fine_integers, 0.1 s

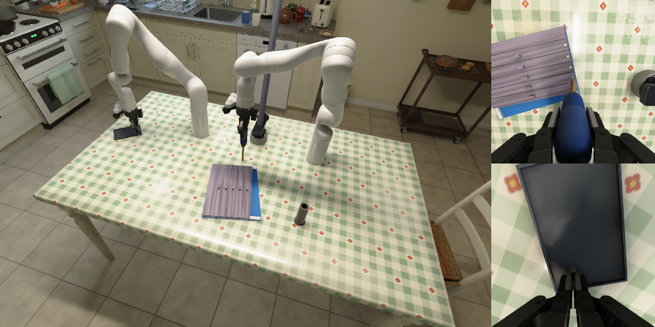R 173 -677 788, 0 0 -100, -88 -47 0, 2. L 249 -20 997, 0 0 -100, -100 -2 0, 33. Camera 1116 223 1705, -68 -18 -71, -29 96 4
17325,-67655,78831,-26909,16197,10,169,24944,-1951,99741,22451,-21912,32,3280

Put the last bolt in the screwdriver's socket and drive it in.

17493,-67482,80944,-26946,16132,0,0,26601,-1080,99838,22307,-21583,578,38
